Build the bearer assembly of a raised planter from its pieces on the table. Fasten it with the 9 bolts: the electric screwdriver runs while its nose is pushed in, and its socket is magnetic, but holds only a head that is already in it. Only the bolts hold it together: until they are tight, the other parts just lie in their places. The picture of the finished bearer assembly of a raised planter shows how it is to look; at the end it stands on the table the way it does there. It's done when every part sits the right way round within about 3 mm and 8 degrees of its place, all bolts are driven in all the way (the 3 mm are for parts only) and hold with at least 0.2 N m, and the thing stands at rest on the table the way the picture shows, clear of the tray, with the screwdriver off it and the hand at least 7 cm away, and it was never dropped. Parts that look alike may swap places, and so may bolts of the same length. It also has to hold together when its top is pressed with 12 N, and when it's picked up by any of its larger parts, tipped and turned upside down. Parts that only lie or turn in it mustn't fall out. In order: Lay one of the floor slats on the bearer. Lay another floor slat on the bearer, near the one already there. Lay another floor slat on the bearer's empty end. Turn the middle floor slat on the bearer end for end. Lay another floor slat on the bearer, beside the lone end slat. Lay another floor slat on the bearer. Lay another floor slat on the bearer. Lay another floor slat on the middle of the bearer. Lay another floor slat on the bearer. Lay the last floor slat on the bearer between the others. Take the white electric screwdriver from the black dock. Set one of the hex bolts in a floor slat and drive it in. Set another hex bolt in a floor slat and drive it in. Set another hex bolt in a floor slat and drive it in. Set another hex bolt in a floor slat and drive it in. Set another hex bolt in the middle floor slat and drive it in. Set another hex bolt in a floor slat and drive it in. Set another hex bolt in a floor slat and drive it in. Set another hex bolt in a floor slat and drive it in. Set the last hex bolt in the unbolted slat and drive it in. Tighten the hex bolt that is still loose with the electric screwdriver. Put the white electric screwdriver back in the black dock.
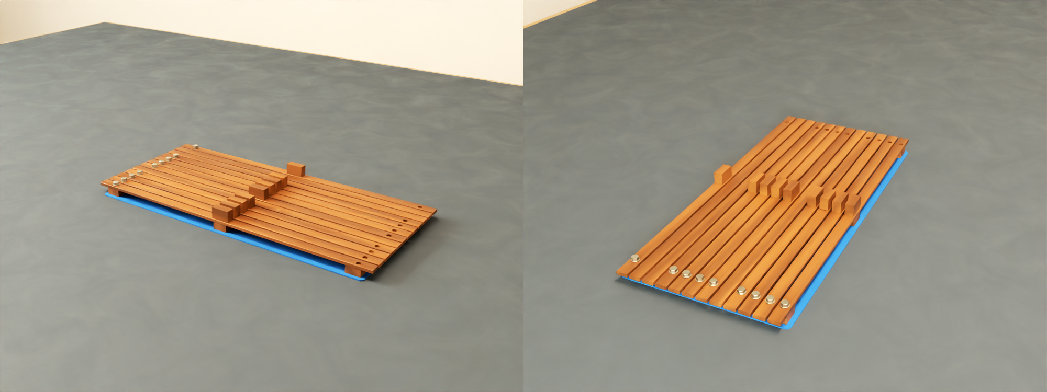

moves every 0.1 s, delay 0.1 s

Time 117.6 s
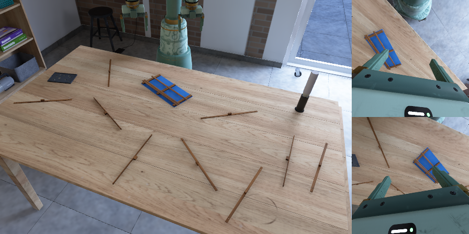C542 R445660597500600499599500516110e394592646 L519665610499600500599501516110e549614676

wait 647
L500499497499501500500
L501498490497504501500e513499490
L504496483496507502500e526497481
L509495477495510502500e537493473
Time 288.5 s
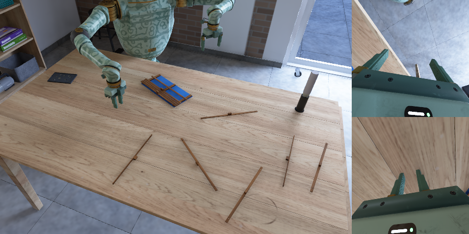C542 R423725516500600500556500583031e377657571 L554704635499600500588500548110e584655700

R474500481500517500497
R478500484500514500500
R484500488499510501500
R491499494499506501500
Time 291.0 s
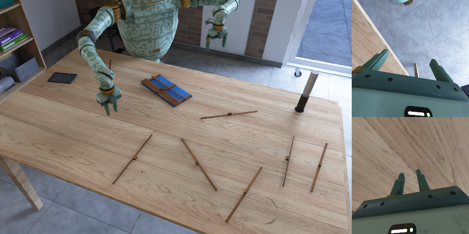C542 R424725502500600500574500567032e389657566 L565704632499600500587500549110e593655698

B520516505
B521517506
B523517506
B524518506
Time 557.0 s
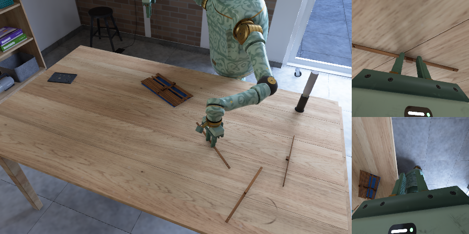C542 R456671674499600500514500599027e493637733 L541733461500600499455500589032e604678499

L507500503
L506499503
L504499503
hold
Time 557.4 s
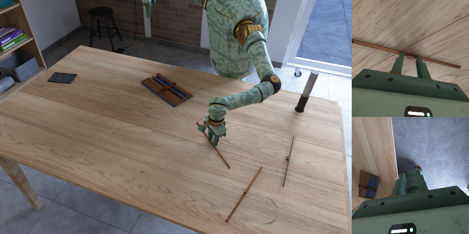C542 R456671674499600500514500599027e493637733 L543733462500600499455501589032e607676498

hold
hold
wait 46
L501500499500502500500
L502500499500503500468
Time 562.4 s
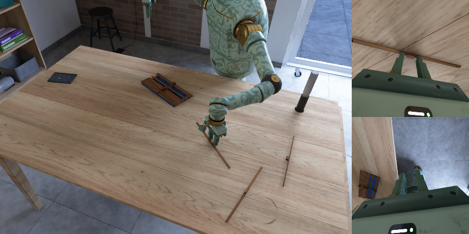C542 R456671674499600500514500599027e493637733 L544733462500600499456500590032e607676498

L502500499500503500500
hold
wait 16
L500498500
L500490500
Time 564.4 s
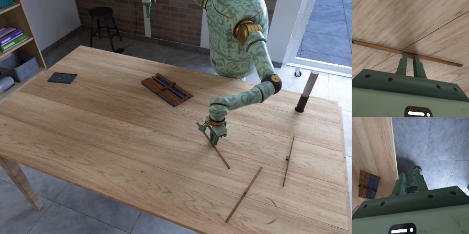C542 R456671674499600500514500599027e493637733 L544733462500600500458500591017e607676498

L499482502
L496478509500499500500
L491478518500498500500
L485486532501497500500
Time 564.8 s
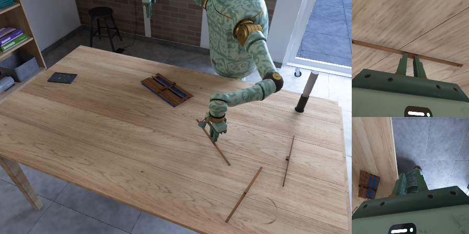C542 R456671674499600500514500599027e493637733 L543726464500600499458501591017e608670497

L479495542501496500500
L476500546501496500500
L475500547501496500500
L475500548500496500500
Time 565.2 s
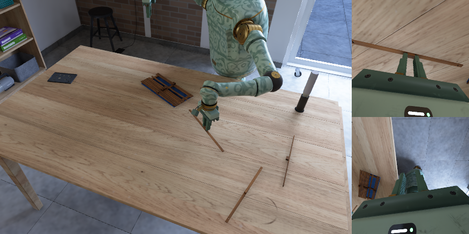C542 R456671674499600500514500599027e493637733 L534724481500600499453501588017e604673497

L475500548500496501500
L476499548501496501500
L476499548501496500500
L476499547501496500500e468518507
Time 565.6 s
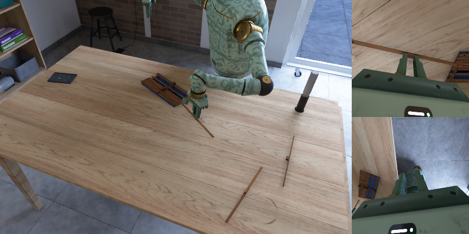C542 R456671674499600500514500599027e493637733 L523723502500600499447500585017e593679498

L475499547500496500500
L476500548500496500500
L477499547500496500500
L477499547501496501500
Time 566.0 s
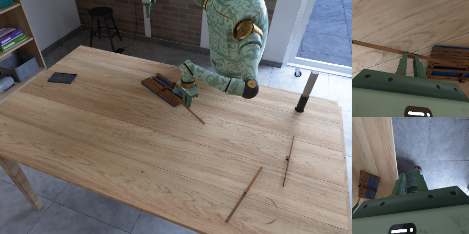C542 R456671674499600500514500599027e493637733 L511723524501600499442501581017e578684502

L476498547501496501500
L475499547501496500500e460506519
L475499547500496500500
L476499548500496501500
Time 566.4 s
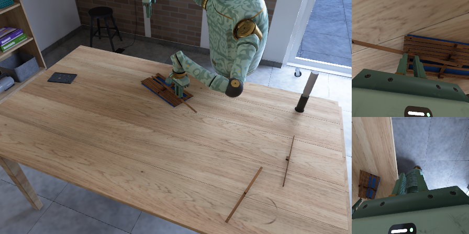C542 R456671674499600500514500599027e493637733 L501723542501600500438501578017e560686509

L477499547500496501500
L479499543501496500500e467503526
L482499536501497500500
L487499527500498501500
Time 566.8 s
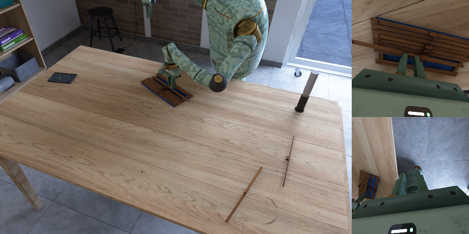C542 R456671674499600500514500599027e493637733 L491723561501600500433501574017e546687520

L492499518500498501500
L496499508
L499499502
hold
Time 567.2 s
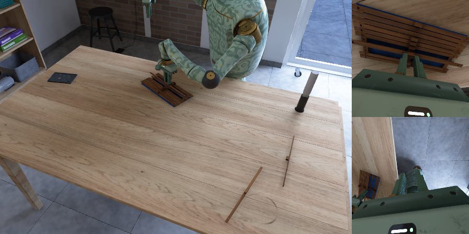C542 R456671674499600500514500599027e493637733 L488723567500600500431501573017e542686523

hold
hold
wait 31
L500503500
L501508500500500501500
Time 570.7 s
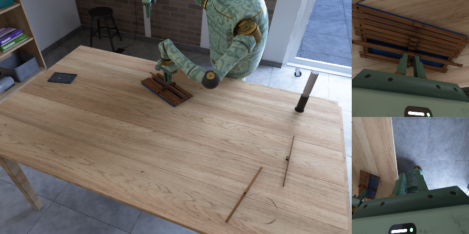C542 R456671674499600500514500599027e493637733 L488723567500600500431500573017e543687523

L501512501
L501513500499500501500
L500511500
L500508500
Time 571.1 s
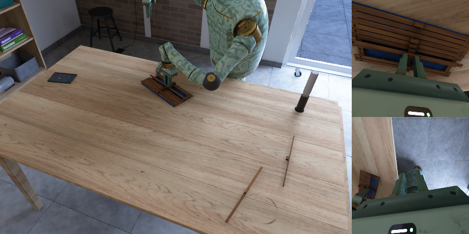C542 R456671674499600500514500599027e493637733 L488729567499600499431500573017e544691524

L500505500
L501503500
hold
L501501500
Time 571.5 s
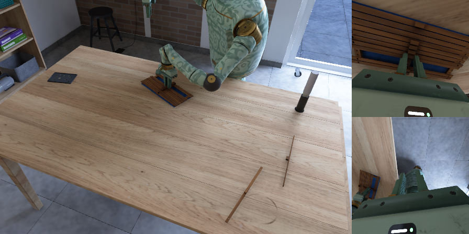C542 R456671674499600500514500599027e493637733 L488730567499600499431500573017e545692525

hold
hold
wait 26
L500500500500500500515
L500500500500500500510
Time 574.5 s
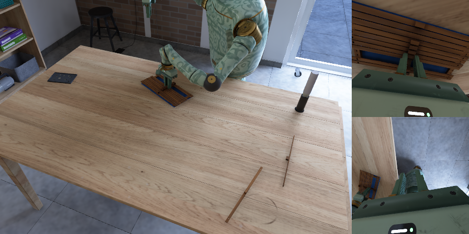C542 R456671674499600500514500599027e493637733 L488731567499600499431500573032e545692525

hold
hold
L501499500
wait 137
L501494500
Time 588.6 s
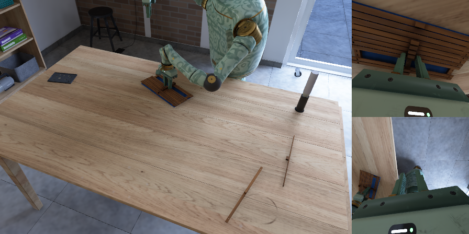C542 R456671674499600500514500599027e493637733 L488731567499600499431500573027e545692525

L501486501e497494498
L506478501500497500500
L516473501500494500500
L528475494500490500500
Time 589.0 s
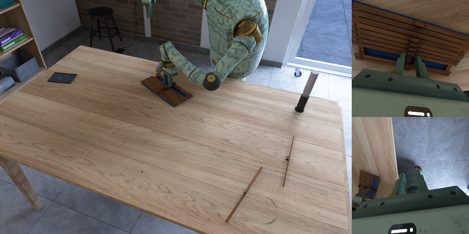C542 R456671674500600500514500599027e493637733 L490724567499600499429500571027e544687521

L537481484500486499500
L540488474500484499500
L539495468500484499504
L538499464501484499500e545493471
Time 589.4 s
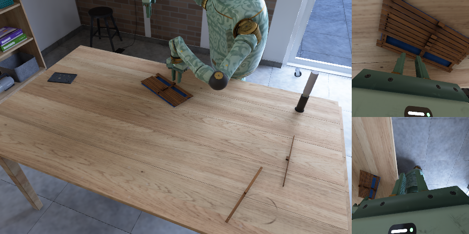C542 R456671674500600500514500599027e493637733 L507717558499600498415500553029e556679508

L538500462501484499500
L538501462500485499497
L538500462500485499500
L537500462500484499500
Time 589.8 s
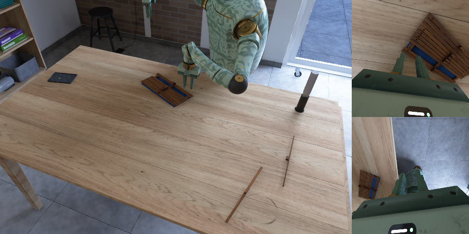C542 R456671674499600500514500599027e493637733 L521717544499600499406500535028e579674498

L537500461500484499500
L537500461500485499500
L536499462500485500500
L536499462500485500504
